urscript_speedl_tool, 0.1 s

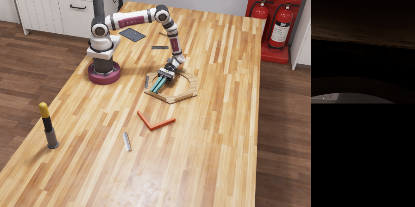R 14 1081 1314, -53 24 -81, 84 2 -54, 6. Camera 1107, 1 66 75, 100 -2 0

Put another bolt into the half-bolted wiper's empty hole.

speedl(in_tool([0.006, 0.000, 0.001, 0.00, 0.00, 0.00]), a=5)
rq_move(255)
